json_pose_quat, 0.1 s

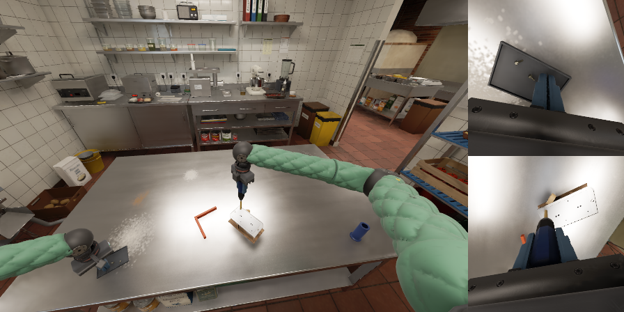R 661 -112 979, 0 0 -100, -87 -49 0, 32. L 482 494 775, 0 0 -100, -67 74 0, 2. Camera 149 -8 1538, 81 -11 -58, -13 -99 0
{"right": {"position": [0.661, -0.112, 0.979], "rotation": [0.000, -0.862, 0.507, 0.000], "gripper": 0.032}, "left": {"position": [0.482, 0.494, 0.775], "rotation": [0.000, 0.359, -0.933, 0.002], "gripper": 0.002}}

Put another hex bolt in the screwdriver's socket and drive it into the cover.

{"right": {"position": [0.661, -0.113, 0.976], "rotation": [0.001, -0.862, 0.507, 0.000], "gripper": 0.022}, "left": {"rotation": [-0.001, 0.359, -0.933, 0.001], "gripper": 0.000}}
